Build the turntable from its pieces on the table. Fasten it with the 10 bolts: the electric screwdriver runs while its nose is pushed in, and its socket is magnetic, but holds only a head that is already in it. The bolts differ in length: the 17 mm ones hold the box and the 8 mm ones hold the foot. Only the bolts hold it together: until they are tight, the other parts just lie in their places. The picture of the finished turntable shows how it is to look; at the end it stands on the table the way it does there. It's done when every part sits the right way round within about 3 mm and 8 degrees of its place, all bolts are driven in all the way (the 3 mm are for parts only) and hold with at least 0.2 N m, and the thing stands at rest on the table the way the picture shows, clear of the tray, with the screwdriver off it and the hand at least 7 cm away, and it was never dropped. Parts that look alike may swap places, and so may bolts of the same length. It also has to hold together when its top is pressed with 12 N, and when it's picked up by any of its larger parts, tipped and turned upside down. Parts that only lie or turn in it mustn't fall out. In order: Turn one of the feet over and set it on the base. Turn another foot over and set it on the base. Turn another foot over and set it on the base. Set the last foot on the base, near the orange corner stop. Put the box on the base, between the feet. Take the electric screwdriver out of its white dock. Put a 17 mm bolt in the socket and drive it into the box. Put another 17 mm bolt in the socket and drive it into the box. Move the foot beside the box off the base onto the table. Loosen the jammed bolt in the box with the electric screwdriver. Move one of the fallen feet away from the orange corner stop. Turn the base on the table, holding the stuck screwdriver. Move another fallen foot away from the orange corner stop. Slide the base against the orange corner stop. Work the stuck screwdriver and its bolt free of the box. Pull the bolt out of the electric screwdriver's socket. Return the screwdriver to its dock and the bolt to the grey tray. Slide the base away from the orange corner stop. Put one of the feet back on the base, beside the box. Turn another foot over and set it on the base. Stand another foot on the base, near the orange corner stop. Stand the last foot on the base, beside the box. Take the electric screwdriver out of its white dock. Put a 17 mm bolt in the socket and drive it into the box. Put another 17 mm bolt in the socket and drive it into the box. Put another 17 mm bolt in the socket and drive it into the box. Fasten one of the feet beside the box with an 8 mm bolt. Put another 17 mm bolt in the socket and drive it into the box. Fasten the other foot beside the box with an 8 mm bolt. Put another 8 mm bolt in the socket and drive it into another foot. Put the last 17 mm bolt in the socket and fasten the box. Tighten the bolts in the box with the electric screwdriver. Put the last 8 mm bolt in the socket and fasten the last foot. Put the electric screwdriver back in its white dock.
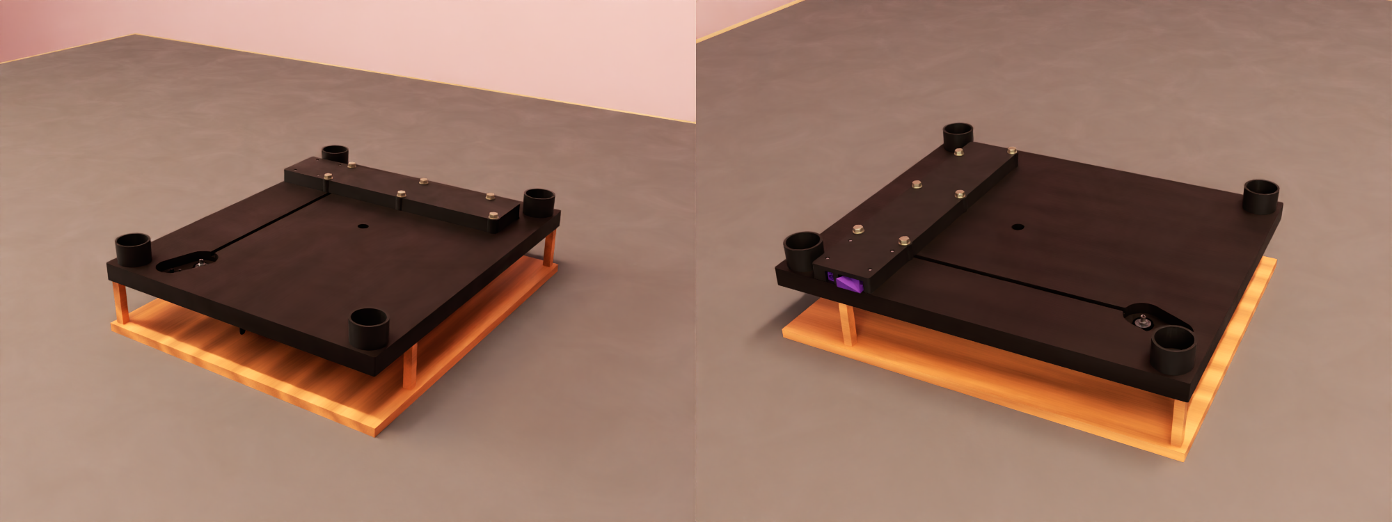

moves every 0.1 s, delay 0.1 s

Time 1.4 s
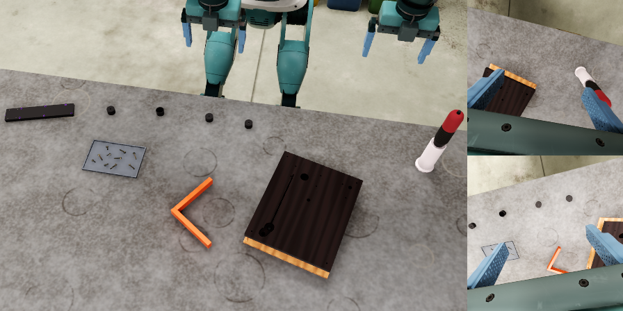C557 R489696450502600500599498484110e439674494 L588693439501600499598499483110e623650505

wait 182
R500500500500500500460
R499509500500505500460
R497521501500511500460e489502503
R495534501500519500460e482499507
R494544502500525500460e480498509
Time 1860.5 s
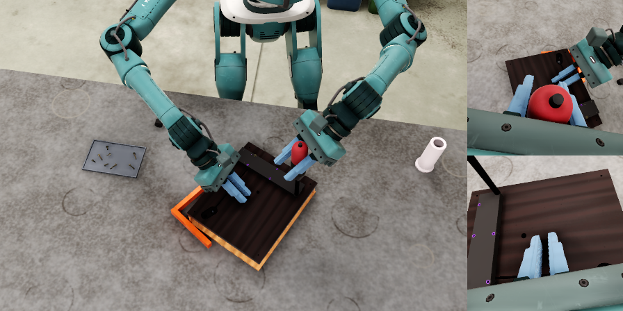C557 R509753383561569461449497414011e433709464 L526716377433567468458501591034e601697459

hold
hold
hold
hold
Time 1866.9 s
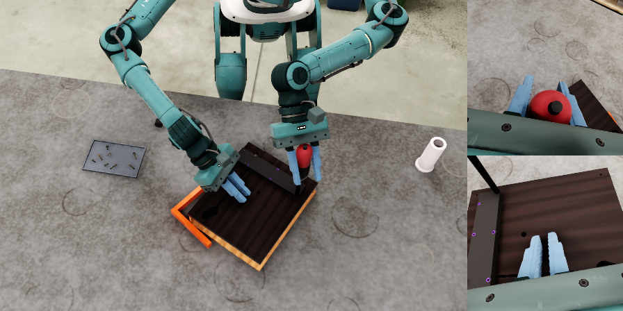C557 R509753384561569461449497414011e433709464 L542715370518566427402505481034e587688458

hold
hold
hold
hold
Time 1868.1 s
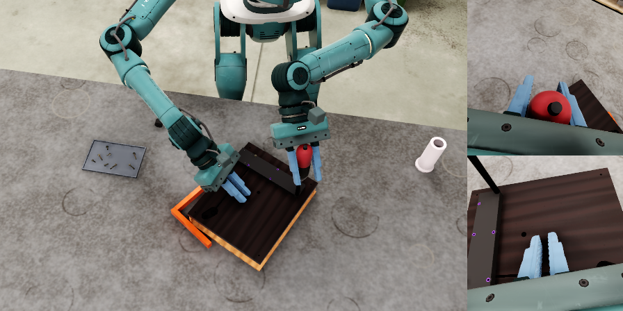C557 R509753384561569461449497414011e433709464 L542715370518567428402505481034e587688458

hold
hold
hold
hold
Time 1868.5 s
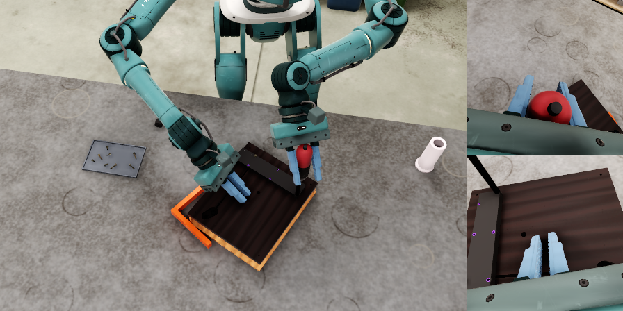C557 R509753384561569461449497414011e433709464 L542715370518567428402505481034e587688458

hold
hold
hold
hold
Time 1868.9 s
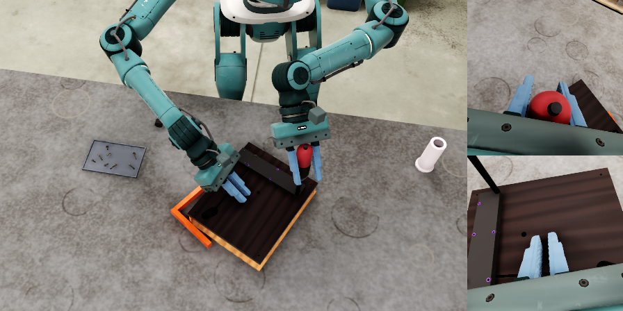C557 R509753384561569461449497414011e433709464 L542715370518567428402505481034e587688458

hold
hold
hold
hold
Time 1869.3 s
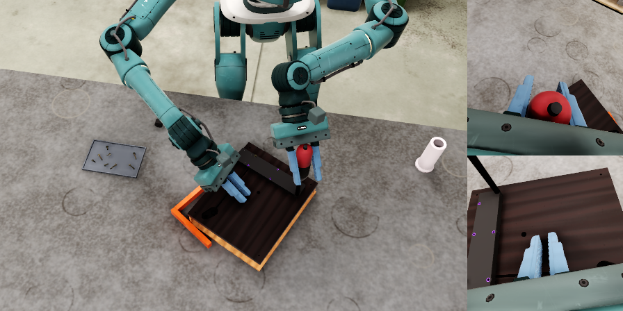C557 R509753384561569461449497414011e433709464 L542715370518567428402505481034e587688458

hold
hold
hold
hold
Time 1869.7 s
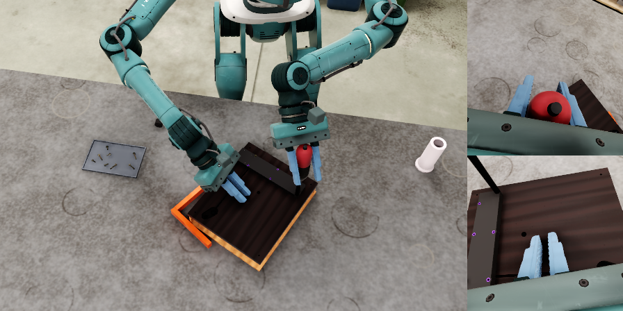C557 R509753384561569461449497414011e433709464 L542715370518567428402505481034e587688458

hold
hold
hold
hold
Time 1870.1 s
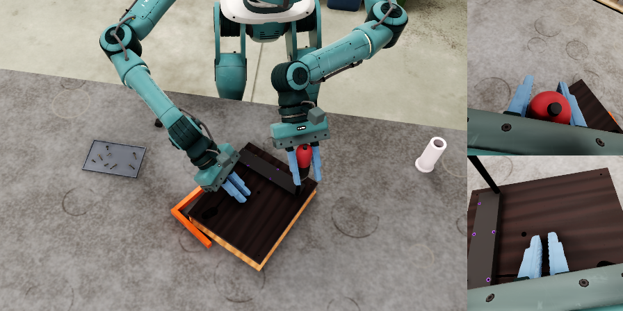C557 R509753384561569461449497414011e433709464 L542715370518567428402505481034e587688458

hold
hold
hold
hold
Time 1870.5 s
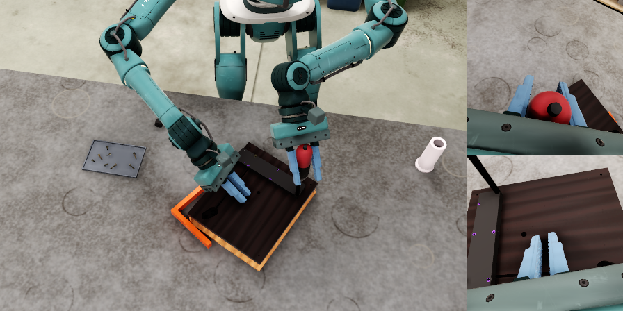C557 R509753384561569461449497414011e433709464 L542715370517567428402505481034e587688458

hold
hold
hold
hold
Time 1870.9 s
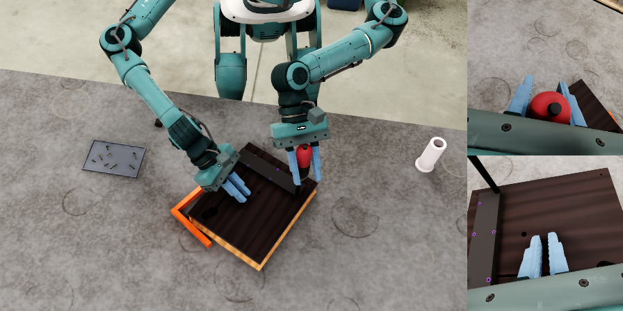C557 R509753384561569461449497414011e433709464 L542715370518567428402505481034e587688458

hold
hold
hold
hold
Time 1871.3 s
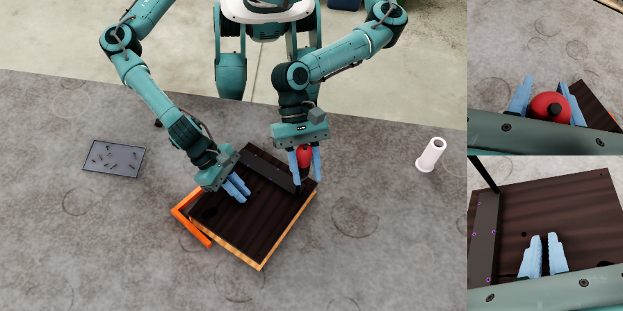C557 R509753384561569461449497414011e433709464 L542715370518567428402505481034e587688458

hold
hold
hold
hold
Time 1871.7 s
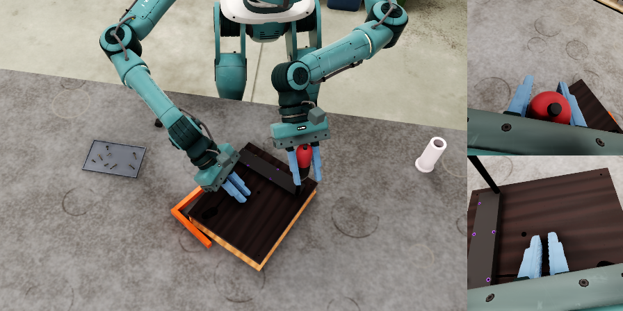C557 R509753384561569461449497414011e433709464 L542715370518567428402505481034e587688458

hold
hold
hold
L502504496
